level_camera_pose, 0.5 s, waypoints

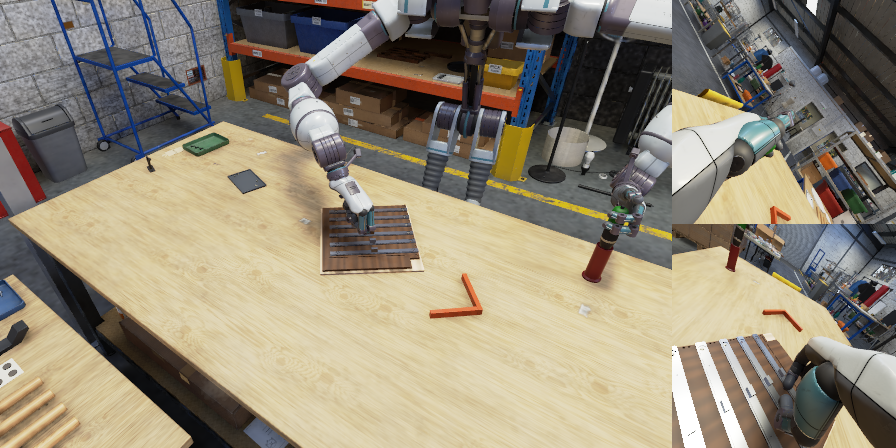R 47 784 1010, 0 100 -1, 54 -1 -84, 1, tips 24 43 133, 27 74 135, 8 54 93. L 623 630 873, -98 -1 -21, -21 1 98, 0, tips 83 -118 99, 33 -100 130, 7 -105 137. Base. Camera 844, -2 60 80, 100 3 0
R512696503500600499554499416001t500500500i500500500m500500500 L656658468402499479479501598000t500500500i500500500m500500500 B500500500

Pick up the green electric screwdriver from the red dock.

R512696503500600499554499416000 L656659468
